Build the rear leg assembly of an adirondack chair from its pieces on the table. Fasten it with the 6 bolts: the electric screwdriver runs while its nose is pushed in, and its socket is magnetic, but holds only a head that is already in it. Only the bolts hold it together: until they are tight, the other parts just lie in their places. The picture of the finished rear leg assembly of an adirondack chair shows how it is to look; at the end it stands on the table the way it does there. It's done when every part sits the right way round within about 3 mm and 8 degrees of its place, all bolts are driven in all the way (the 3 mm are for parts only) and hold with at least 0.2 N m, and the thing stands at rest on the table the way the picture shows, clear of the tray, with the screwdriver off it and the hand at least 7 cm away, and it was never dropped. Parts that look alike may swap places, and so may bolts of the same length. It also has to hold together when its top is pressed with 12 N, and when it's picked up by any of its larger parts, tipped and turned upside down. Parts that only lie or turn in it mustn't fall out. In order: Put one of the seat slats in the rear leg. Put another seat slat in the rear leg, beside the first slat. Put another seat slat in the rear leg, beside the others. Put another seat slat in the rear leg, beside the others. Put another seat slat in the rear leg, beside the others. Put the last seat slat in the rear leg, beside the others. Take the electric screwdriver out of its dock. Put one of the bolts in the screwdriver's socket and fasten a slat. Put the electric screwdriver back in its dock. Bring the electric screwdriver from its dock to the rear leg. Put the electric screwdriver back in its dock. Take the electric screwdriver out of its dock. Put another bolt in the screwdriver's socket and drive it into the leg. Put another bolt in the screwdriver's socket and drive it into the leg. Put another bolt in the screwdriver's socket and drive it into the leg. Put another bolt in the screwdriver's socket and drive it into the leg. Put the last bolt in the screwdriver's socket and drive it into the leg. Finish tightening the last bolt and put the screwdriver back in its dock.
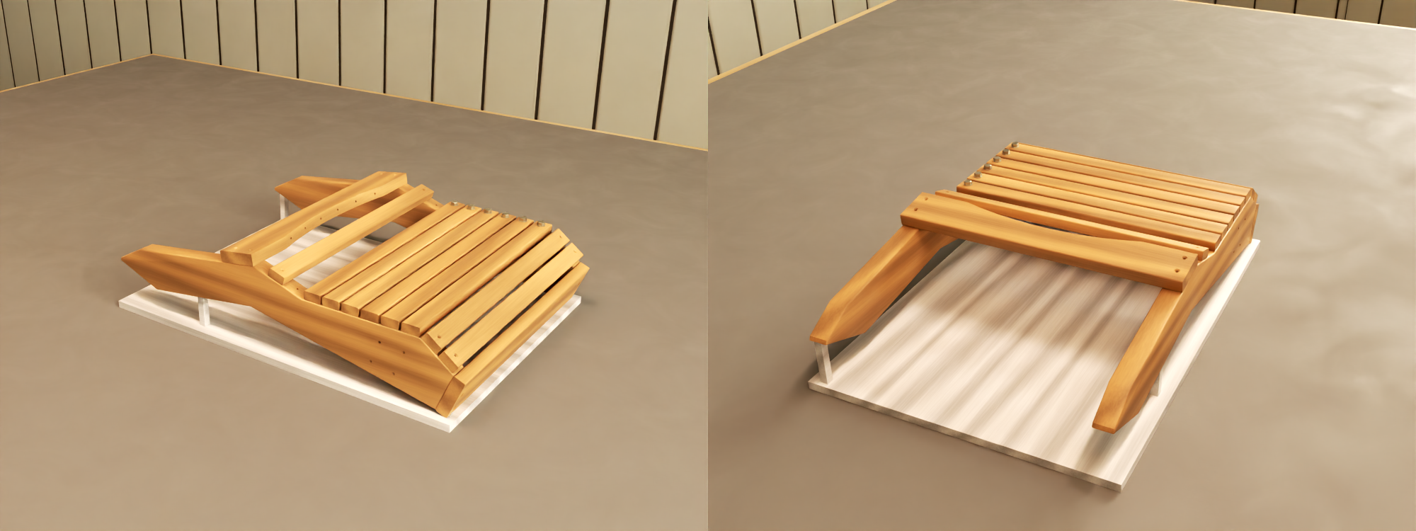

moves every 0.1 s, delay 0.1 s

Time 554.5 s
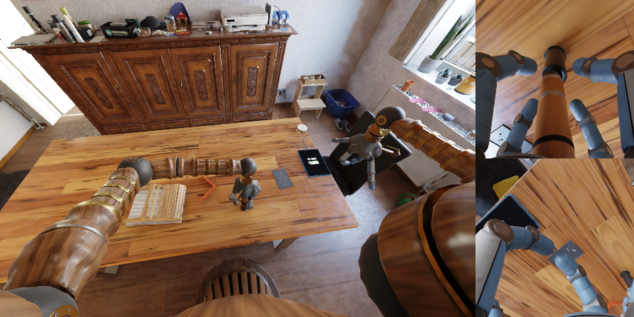C552 R639670377501600501403501476009t500485663i646500658m500514663r354500658e666592276 L511718352500600497405499468070t500545679i544500679m500456679r455500679e413622330

L499499499500500500500
hold
R499499499
hold
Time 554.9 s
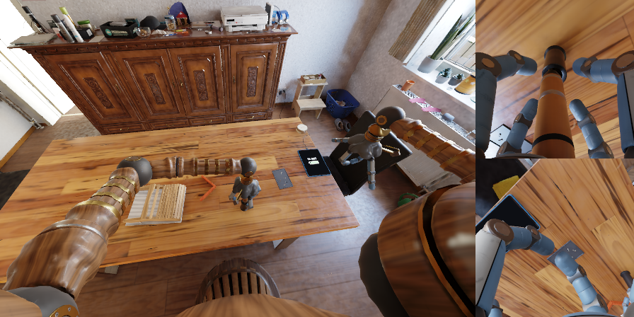C552 R639670377501600501403501476009t500485663i646500658m500514663r354500658e666592275 L510717352500600496405499468070t500545679i544500679m500456679r455500679e412621330

hold
hold
Lt500498500i497500500m500503500r503500500
L499501498t500496500i495500500m500505500r505500500
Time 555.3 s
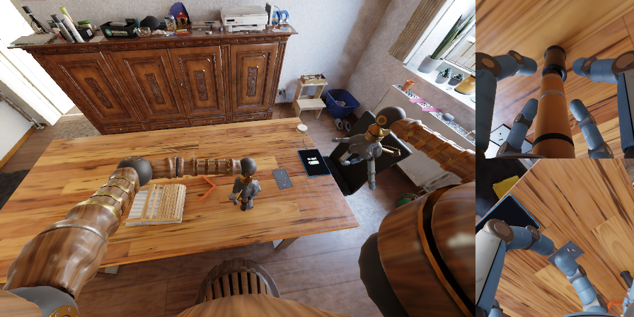C552 R639669377501600501403501476009t500485663i646500658m500514663r354500658e666592275 L510717352500600496405499468070t500545679i544500679m500456679r455500679e412621330

Lt500496500i495500500m500505500
Lt500496500i495500500m500505500r505500500
Lt500496500i495500500m500505500r505500500
Lt500496500i495500500m500505500r505500500
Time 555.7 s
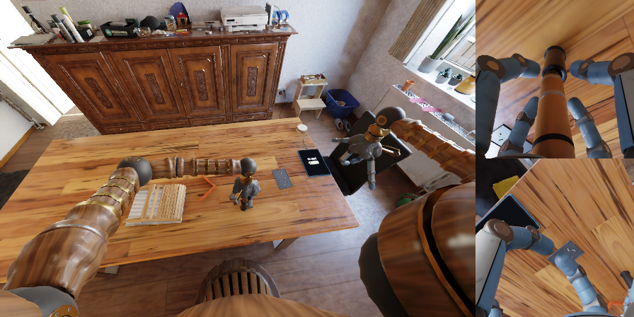C552 R639670377501600501403501476009t500485663i646500658m500514663r354500658e666592275 L510717352500600496405499468059t500540679i538500679m500462679r461500679e412621330

Lt500496500i495500500m500505500r505500500
Lt500496500i495500500m500505500r505500500
Lt500496500i495500500m500505500r505500500
Lt500496500i495500500m500506500r505500500
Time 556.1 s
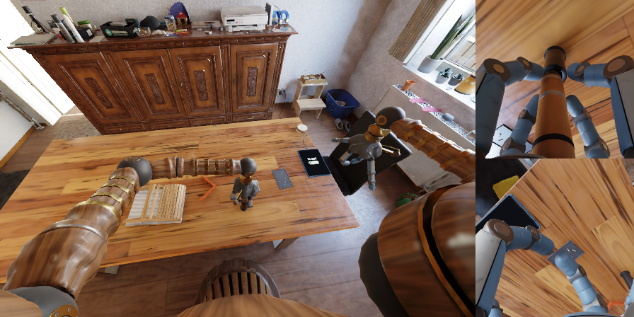C552 R639670377501600501403501476009t500485663i646500658m500514663r354500658e666592275 L510717352500600496405499468047t500535679i533500679m500468679r467500679e412621330

Lt500496500i494500500m500506500r505500500
Lt500496500i494500500m500506500r505500500
Lt500496501i500500499m500506500r505500500
Lt500496501m500506500r505500500
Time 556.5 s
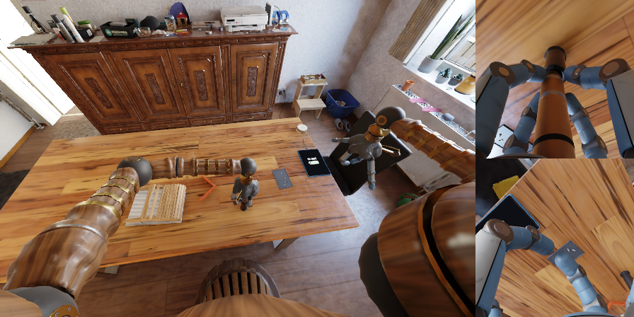C552 R639670377501600501403501476009t500485663i646500658m500514663r354500658e666592275 L510717352500600496405499468035t500529679i529500680m500474679r473500679e412621330

Lt500495500m500506500r505500500
Lt500494500m500506500r506500500
Lt500494500m500501499r506500500
L499500498t500499500r506500500
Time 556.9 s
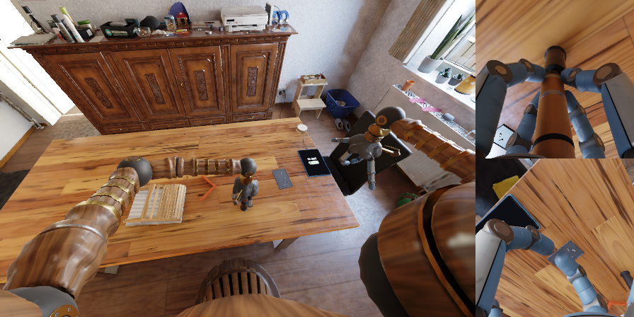C552 R639670377501600501403501476009t500485663i646500658m500514663r354500658e666592275 L510717352500600496405499468026t500524680i530500679m500479680r479500679e412621330

Lt500500499r506500500
Lr506500500
Lt500493497i494500497m500508496r506500496
Lt500484493i482500492m500520490r518500489
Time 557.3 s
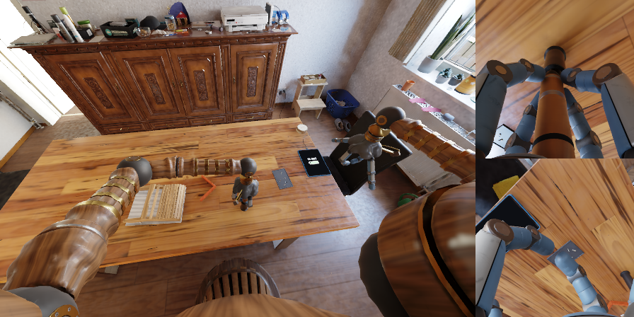C552 R639670377501600501403501476009t500485663i646500658m500514663r354500658e666592275 L510717352500600496405499468027t500524679i530500679m500478679r483500680e412621330

Lt500478488i472500484m500530482r528500480
L500500498t500477486i469500482m500532479r531500478
Lt500478487
Lm501531480r530500479
Lt500489494i484500492m501516491r516500490
Lt500501500i500500501m500501500r501500500
Li501500500m500499500r499500500
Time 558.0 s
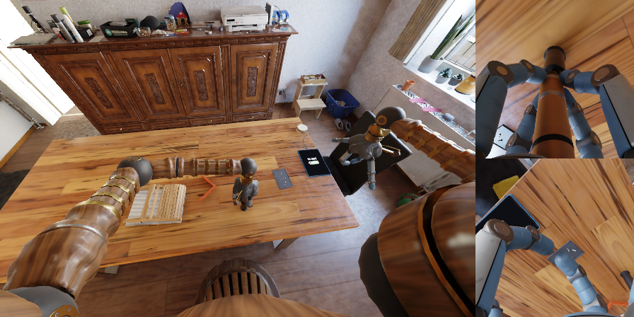C552 R639670377501600501403501476009t500485663i646500658m500514663r354500658e666592275 L510718352500600497405499468023t500522679i528500678m500480679r484500679e412621330

Lt500501500i501500500m500499500r499500500
Lt500501499i502500499m500498499r499500499
Lt500502499i502500499m500498499r498500499
Lt500508499i509500500m501489499r487500499
Lt500512500i511500501m501488501r482500500
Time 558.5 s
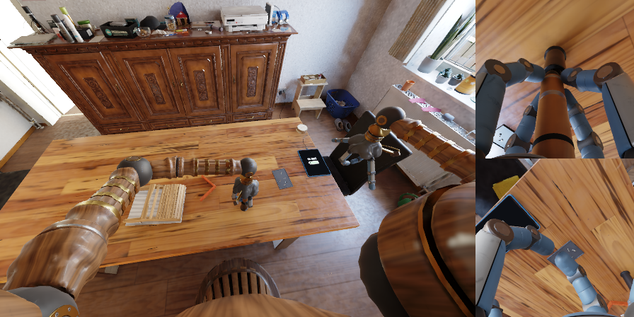C552 R639670377501600501403501476009t500485663i646500658m500514663r354500658e666592275 L510717352500600496405499468028t500525679i531500678m499477678r482500679e412621330

Lt500508500i508500501m500490501r486500500
Li502500501
L499499499i498500500
L499497499i496500500
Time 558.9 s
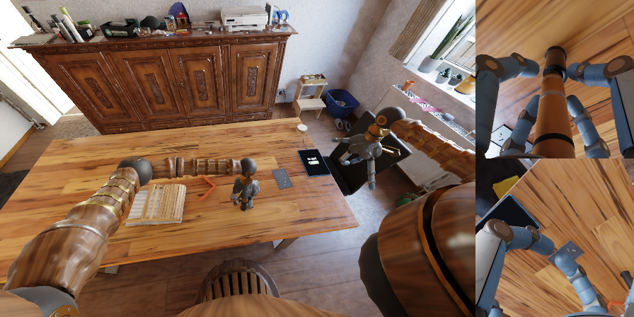C552 R639670377501600501403501476009t500485663i646500658m500514663r354500658e666592275 L511717352500600496405499468050t500535679i541500679m500466679r466500678e412621330

L499497497i496500500
L500497494i496500500
L500499494
L500502496
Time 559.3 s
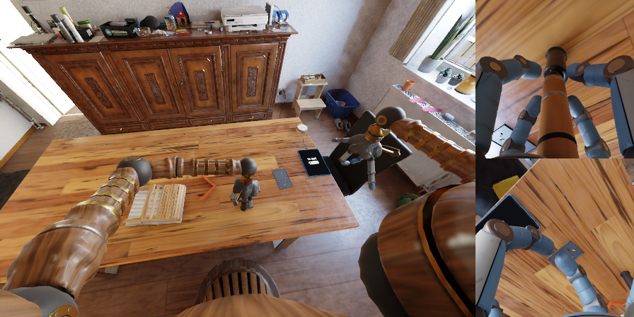C552 R639670377501600501403501476009t500485663i646500658m500514663r354500658e666592275 L511717350500600496405499468050t500535679i536500679m500465679r465500678e412621330

L500503498
hold
hold
Lt500498500i497500500m500503500r502500500
Lt500496500i495500500m500506500r504500500
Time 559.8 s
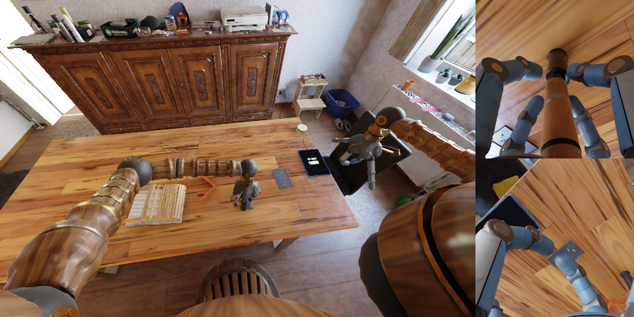C552 R639670377501600501403501476009t500485663i646500658m500514663r354500658e666592275 L511717350500600496405499468050t500535678i534500679m500466679r465500678e412622329

Li495500500
Lt500496501i495500500m500506500r504500501
Lt500496501i495500500m500506500r504500501
Lt500495500i495500500m500506500r505500500
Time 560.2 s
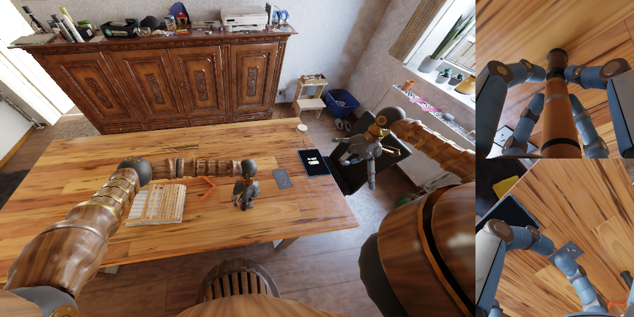C552 R639670377501600501403501476009t500485663i646500658m500514663r354500658e666592275 L511717350500600496405499468037t500529679i528500679m500473679r470500679e412622330

Lt500494500i495500500m500506500r506500500
Lt500494500i495500500m500506500r506500500
Lt500494500i494500500m500506500r506500500
Lt500499499i494500500m500502499r501500499
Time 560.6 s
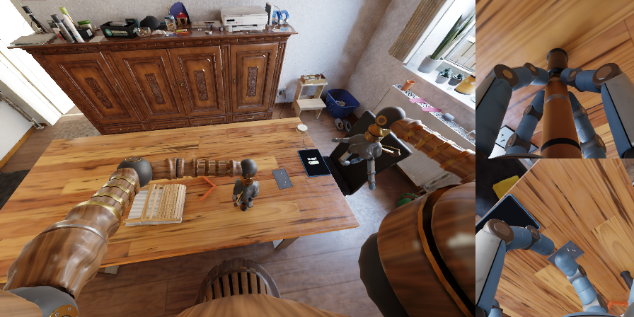C552 R639670377501600501403501476009t500485663i646500658m500514663r354500658e666592275 L511717350500600496405499468027t500524680i523500679m500478680r475500680e412622330

Lt500497498i498500499m500504498r504500498
Lt500489494i487500492m500516491r515500492
Lt500480490i477500485m500527484r527500485
Lt500475486i469500479m500534478r534500479
Li470500480
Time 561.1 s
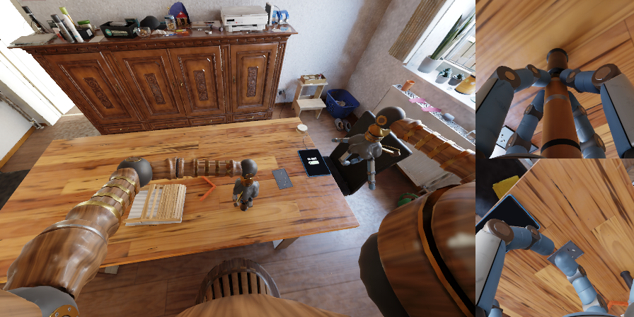C552 R639670377501600501403501476009t500485663i646500658m500514663r354500658e666592275 L511717350500600496405499468024t500523679i521500678m500479679r477500679e412622329

Lr532500480
Lt500477487
hold
hold
hold
Lr532501480
hold
hold
hold
hold
hold
hold
hold
hold
hold
hold
Lm499533478
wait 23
Lm498533478
hold
hold
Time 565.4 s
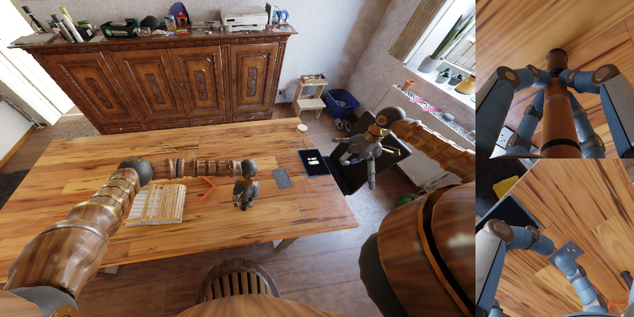C552 R639670377501600501403501476009t500485663i646500658m500514663r354500658e666592275 L511717350500600497405499468023t500522679i520500678m500479679r477500679e412622329

Lr532501480
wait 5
L499498499
L499496499
L499491499t500477486
L499485499
L500480499
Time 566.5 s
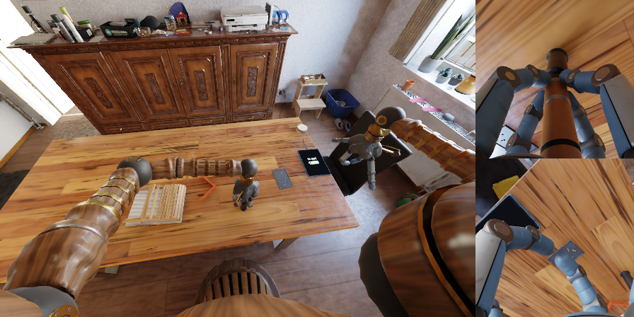C552 R639670377501600501403501476009t500485663i646500658m500514663r354500658e666592275 L511716350500600496405499468023t500522679i520500678m500479679r477500679e412621329

L500475500
L500470500e499486507
L499466500
L497463501
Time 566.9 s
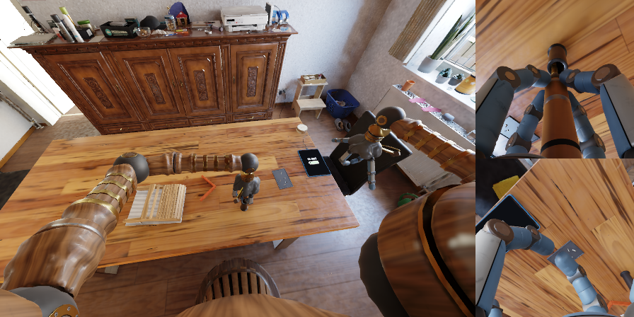C552 R639670377501600501403501476009t500485663i646500658m500514663r354500658e666592275 L511706350500600497405499468023t500522679i520500678m500479679r477500679e411617331

L492462501500499500500e493482507
L485466503500498500500
L476473505500497500500
L465482507499496501500
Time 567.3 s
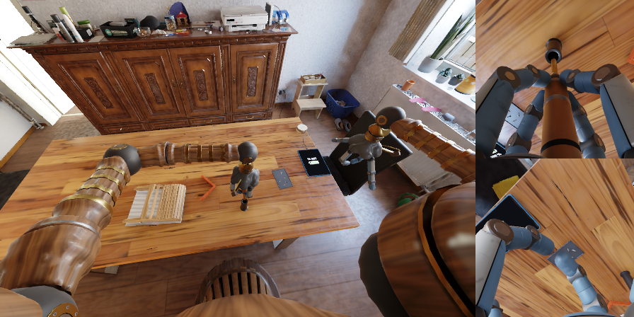C552 R639669377501600501403501476009t500485663i646500658m500514663r354500658e665592275 L508690351500600497406499467023t500522679i520500678m500479679r477500679e406610334

L456490508499495501500e467492490
L450495509500494501500
L447497510500494501500
L448499510500494501500e464493481
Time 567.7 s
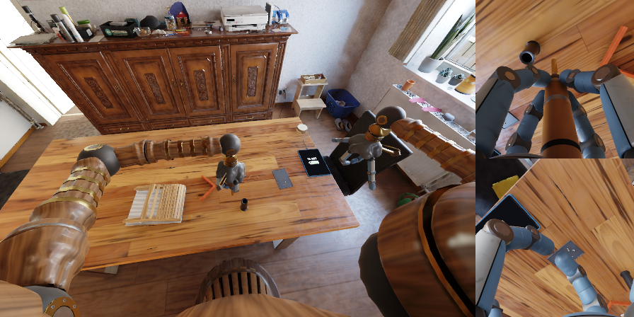C552 R639669376501600501403501476009t500485663i646500658m500514663r354500658e666592275 L490685355499600497409498459023t500522679i520500678m500479679r477500679e390606328

L449501510500493501500
L448502510500493501500
L447503510500494501500e469495479
L446503511501494502500
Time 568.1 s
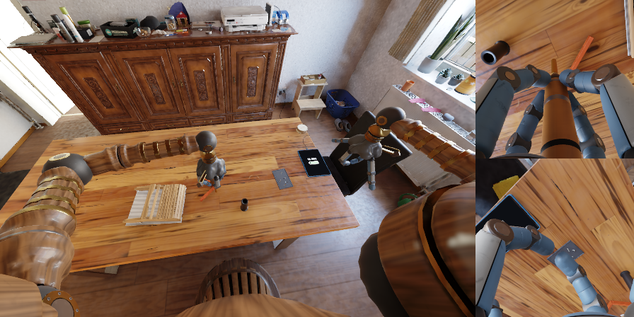C552 R639670377501600501403501476009t500485663i646500658m500514663r354500658e666592275 L467686360499600497413498450023t500522679i520500678m500479679r477500679e374605318

L444503511501493502500
L445503509500493501500e474494476
L447504508500494501500
L448503508500494501500
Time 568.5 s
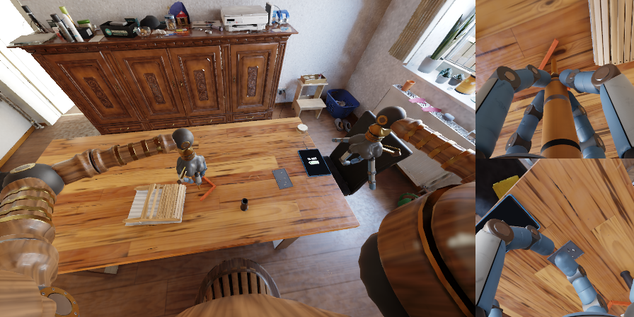C552 R639669377501600501403501476009t500485663i646500658m500514663r354500658e666592275 L440688365498600497419497441023t500522679i520500678m500479679r477500679e358602304

L448502509501493501500e481494479
L448502509501493501500
L449504508500494501500
L453506507500495501500e490498485
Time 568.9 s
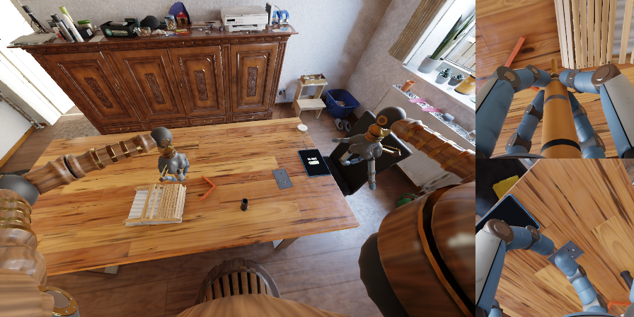C552 R639669377501600501403501476009t500485663i646500658m500514663r354500658e666592275 L420690369497600497425496434023t500522679i520500678m500479679r477500679e352600296

L459509507501495501500
L466511506501495501500
L471514505501496501500e498504495
L476514505501497501500
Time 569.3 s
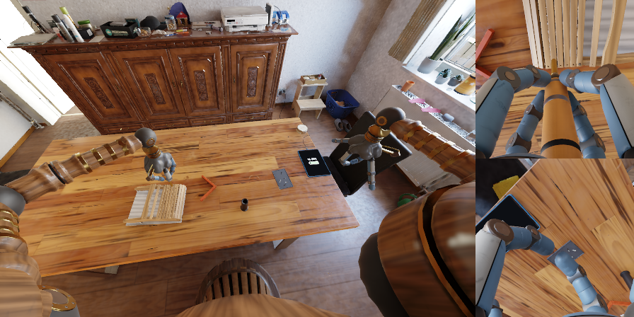C552 R640670377501600501403501476009t500485663i646500658m500514663r354500658e666592275 L401696373497600497431496428023t500522679i520500678m500479679r477500679e348602289

L480512504
L485508502501498501500
L489505500
L494502499500499500500m500533479
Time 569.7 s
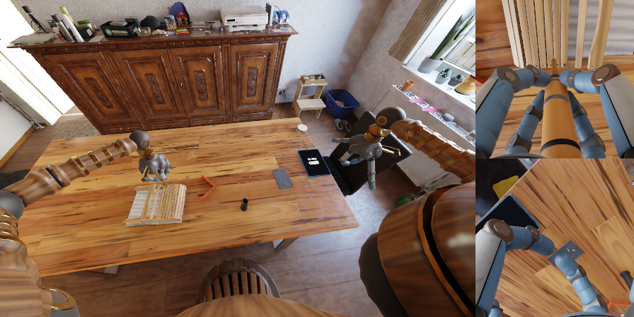C552 R640670377501600501403501476009t500485663i646500658m500514663r354500658e666592275 L393701374496600498433496426023t500522679i520499678m498479679r477501679e348603287

L498500499t499477487i470502481m503533479r532498481
Li471503481r532497480
hold
Lt499477487
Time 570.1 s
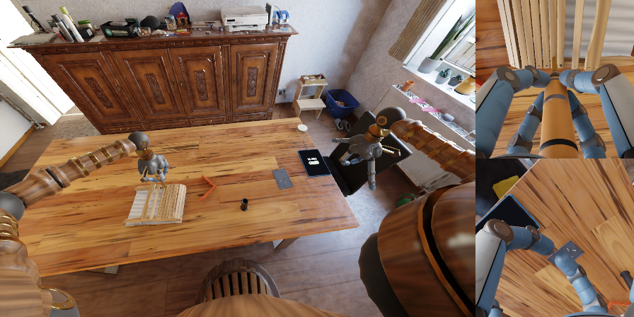C552 R640670377501600501403501476009t500485663i646500658m500514663r354500658e666592275 L392702375496600497434495425023t500522679i520499678m497479679r477501679e348604287

Lt499477486m503533478
Lt499477486
Lt499477486m504533478
Lt499477487
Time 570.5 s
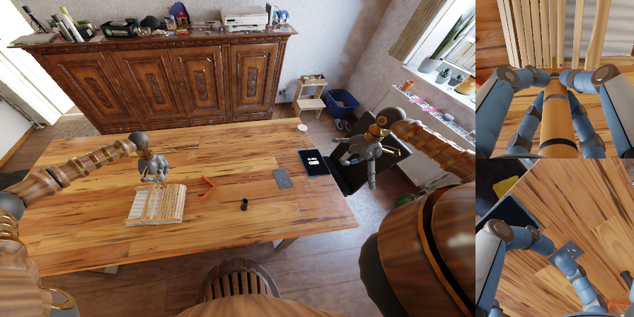C552 R640670377501600501403501476009t500485663i646500658m500514663r354500658e666592275 L392702375496600497434495425023t500522679i520499678m498479679r477501679e348604287

Lt499477487
Lt499477487r531498481
Lt499477486
Lt499477486
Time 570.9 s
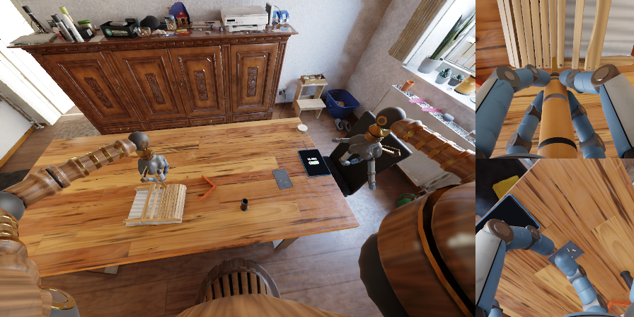C552 R640670377501600501403501476009t500485663i646500658m500514663r354500658e666592275 L392702375496600497434495425023t500522679i521500678m499479679r478501679e348604287

Lt499477486
Lt499477487
Lt499477487r530498481
Lt499477486i469502480
Lt499477486m503533478
Lt499477486
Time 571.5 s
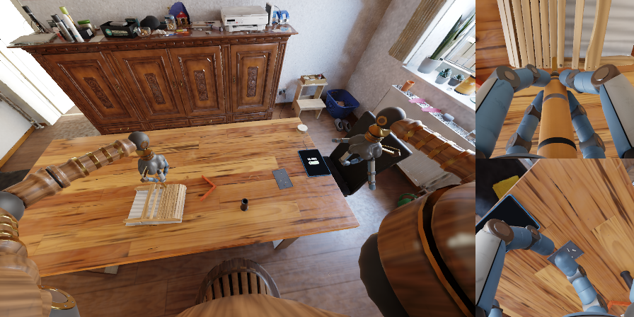C552 R640670377501600501403501476009t500485663i646500658m500514663r354500658e666592275 L392702375496600497434495425023t500522679i521500678m499479679r478500679e348604287

Lt499477487
Lt499477487
Lt499477486m504533478
Lt499477486
Lt499477486r530498481
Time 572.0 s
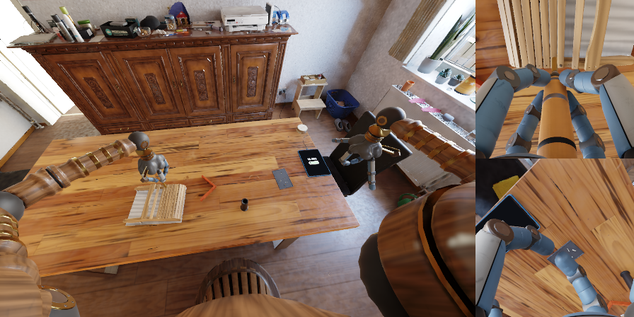C552 R640670377501600501403501476009t500485663i646500658m500514663r354500658e666592275 L392702375496600497434495425023t500522679i521500678m499479679r478500679e348604287

Lt499477486i469501480
Lt499477486
Lt499477486
Lt499477486
Lt499477486
Lt499477486
Lt499477486
Lt499477486
Lt499477486i469500480
Lt499477486
Lt499477486
Lt499477487
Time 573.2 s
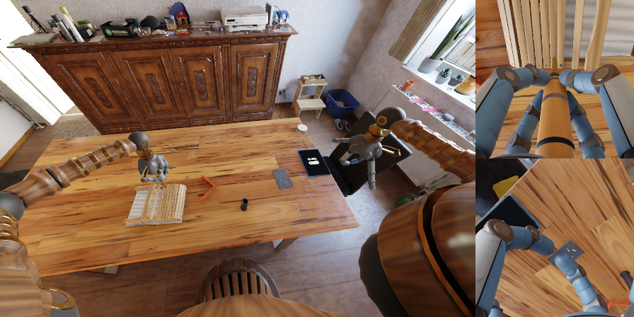C552 R640670377501600501403501476009t500485663i646500658m500514663r354500658e666592275 L392702375496600497434495425023t500522679i521500678m500479679r478500679e348604287

Lt499477487
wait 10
Li468499479
hold
Lm504534478r529499482
hold
hold
hold
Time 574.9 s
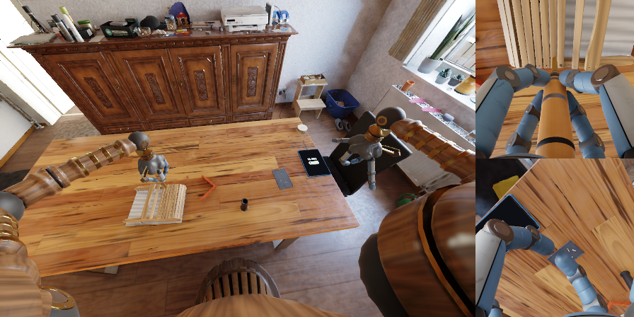C552 R640670377501600501403501476009t500485663i646500658m500514663r354500658e666592275 L392702375496600497434495425023t500522679i521500678m500479679r478500679e348604287

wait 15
Li468499479
hold
hold
hold
hold
Lm505534477
hold
hold
hold
Li468498479
hold
hold
hold
hold
hold
hold
hold
Lr528499483
hold
hold
hold
hold
hold
hold
hold
hold
hold
Lm505535477
Lt501478487
hold
hold
hold
Lt501478487
Lt501478487
Lt501478487
Lt501478487r527499484
Lt501478487
Lt501478487
Lt501478487
Lt501478487
Lt501478487
Lt501478487
Lt501478487
Lt501478487
Lt501478487
Lt501478487
Lt501478487
Lt501478487
Lt501478487
Lt501478487
Lt501478487
Lt501478487
Lt501478487
Lt501478487
Lt501478487
Lt501478487
Lt501478487m505535476
Lt501478487
Lt501478487
Lt501478487
Lt501478487r526498484
Lt501478487
Lt501478487
Lt501478487r526499485
Lt501478487
Lt501478487
Lt501478487
Lt501478487
Lt501478487
Lt501478487
Lt501478487
Lt501478487
Lt501479487
Lt501479487
Lt501479487
Lt501479487
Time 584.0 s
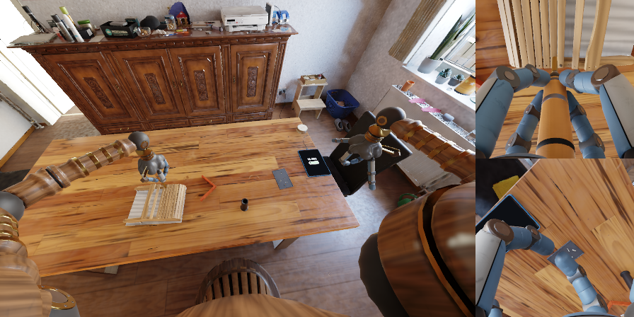C552 R640670377501600501403501476009t500485663i646500658m500514663r354500658e666592275 L392702375496600497434495425023t500522679i521499678m500479679r478500679e348604287

Lt501479487
Lt501479487
Lt501479487i468498478
Lt501479487
Lt501479488
Lt501479488
Lt501479488
Lt501479488
Lt501479488
Lt501479488
Lt501479488r525498486
Lt501479488
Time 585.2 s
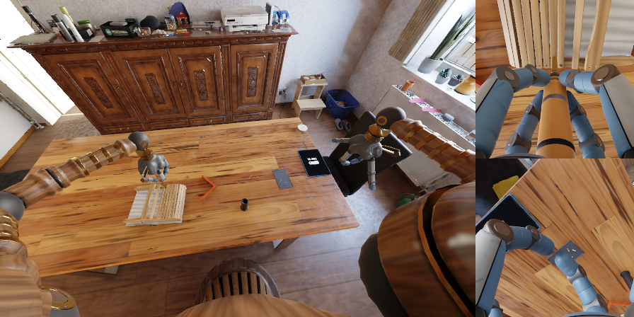C552 R640670377501600501403501476009t500485663i646500658m500514663r354500658e666592275 L392702375496600497434495425023t500522679i521499678m500479679r478500679e348604287

Lt501479488
Lt501479488m505536476
Lt501479488
Lt501479488
Lt501479488
Lt501479488
Lt501479488
Lt501479488
Lt501479488
Lt501479488
Lt501479488
Lt501479488
Lt501479488
Lt501479488
Lt501479488
Lt501479488
Lt501479488
Lt501479488
Lt501479488
Lt501479488
Lt501479488
Lt502479488
Lt502479488m506536475
Lt502479488
Lt502479488
Lt502479488
Lt502479488
Lt502479488
Lt502479488
Lt502479488
Lt502479488
Lt502479488
Lt502479488
Lt502479488
Lt502479488i468497479r525499486
Lt502479488
Lt502480488
Lt502480488
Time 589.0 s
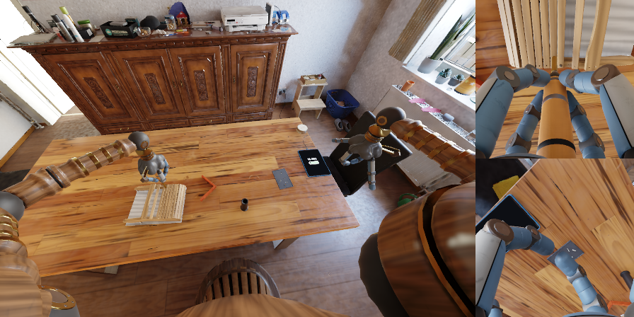C552 R640670377501600501403501476009t500485663i646500658m500514663r354500658e666592275 L392702375496600497434495425023t500522679i521499678m500479679r478500679e348604287

Lt502480488
Lt502480488
Lt502480488
Lt502480488
Lt502480489
Lt502480489
Lt502480489
Lt502479488
Lt502479488
Lt502480488
Lt502480488
Lt502480488r524498486
Lt502480489
Lt502480489
Lt502480489
Lt502480488
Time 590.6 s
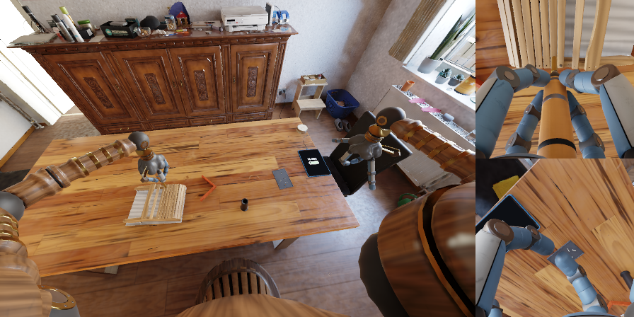C552 R640670377501600501403501476009t500485663i646500658m500514663r354500658e666592275 L392702375496600497434495425023t500522679i521499678m500479679r478500679e348604287

Lt502480488
Lt502480489
Lt502480489
Lt502480489
Lt502480489
Lt502480488
Lt502480488
Lt502480489
Lt502480489
Lt502480489
Lt502480489
Lt502480489
Lt502480489
Lt502480488
Lt502480488
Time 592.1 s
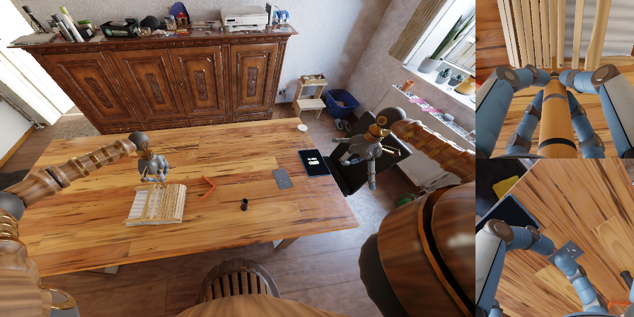C552 R640670377501600501403501476009t500485663i646500658m500514663r354500658e666592275 L392702375496600497434495425023t500522679i521499678m500479679r478500679e348604287

Lt502480489
Lt502480489
Lt502480489
Lt502480489
Lt502480489
Lt502480488
Lt502480488
Lt502480489
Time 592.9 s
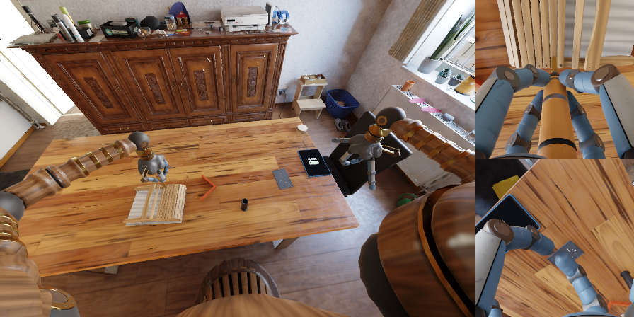C552 R640670377501600501403501476009t500485663i646500658m500514663r354500658e666592275 L392702375496600497434495425023t500522679i521499678m500479679r478500679e348604287

Lt502480489
Lt502480489
Lt502480489
Lt502480489
Lt502480488
Lt502480488
Lt502480489
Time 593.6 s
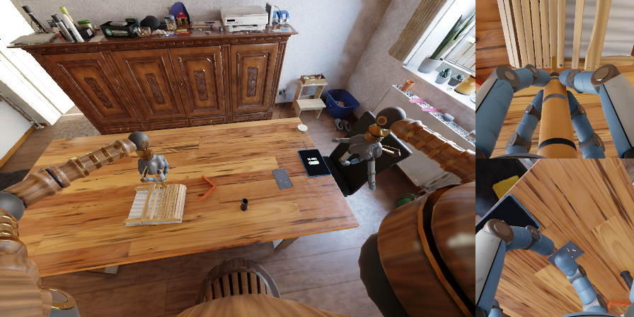C552 R640670377501600501403501476009t500485663i646500658m500514663r354500658e666592275 L392702375496600497434495425023t500522679i521499678m500479679r478500679e348604287

Lt502480489
Lt502480489
Lt502480489
Lt502480489
Lt502480489
Lt502480489
Lt502480489
Lt502480489
Lt502480489
Lt502480489
Lt502480489
Lt502480489
Lt502480489
Lt502480489
Lt502480489
Lt502480489
Lt502480489
Lt502480489
Lt502480489
Lt502480489
Lt502480489
Lt502480489
Lt502480489
Lt503480489
Lt503480489
Lt503480489
Lt503480489
Lt503480489r523498487
Lt503480489
Lt503480489
Lt503480489
Lt503480489
Lt503480489
Lt503480489
Lt503480489
Lt503480489
Lt503480489
Lt503480489
Lt503480489
Lt503480489
Lt503480489
Lt503480489
Lt503480488
Lt503480489
Lt503480489
Lt503480489
Lt503480489
Lt503480489
Lt503480489
Lt503480489
Lt503480489
Lt503480489
Lt503480489
Lt503480489
Lt503480489
Lt503480489
Lt503480489
Lt503480489
Lt503480489
Lt503480489
Lt503480489
Lt503480489
Lt503480489
Lt503480489
Lt503480489
Lt503480489
Lt503480489
Lt503480489
Lt503480489
Lt503480489
Lt503480489
Lt503480489
Lt503480489
Lt503480489
Lt503480489
Lt503480489
Lt503480489
Lt503480489
Lt503480489
Lt503480489
Lt503480489
Lt503480489
Lt503480489
Lt503480489
Lt503480489
Lt503480489
Lt503480489
Lt503480489
Lt503480489i469497480
Lt503480489
Lt503480489
Lt503480489
Lt503480489
Lt503480489
Lt503480489
Lt503480489
Lt503480489
Lt503480489
Lt503480489
Lt503480489
Lt503480489
Lt503480489
Lt503480489
Lt503480489
Lt503480489
Lt503480489
Lt503480489
Lt503480489
Lt503480489
Lt503480489
Lt503480489
Lt503480489
Lt503480489
Lt503480489
Lt503480489
Lt503480489
Lt503480489
Lt503480489
Lt503480489
Lt503480489
Lt503480489
Lt503480489
Lt503480489
Lt503480489
Lt503480489
Lt503480489
Lt503480489
Lt503480489
Lt503480489
Lt503480489
Lt503480489
Lt503480489
Lt503480489
Lt503480489
Lt503480489
Lt503480489
Lt503480489
Lt503480489
Lt503480489
Lt503480489
Lt503480489r523497487
Lt503480489
Lt503480489
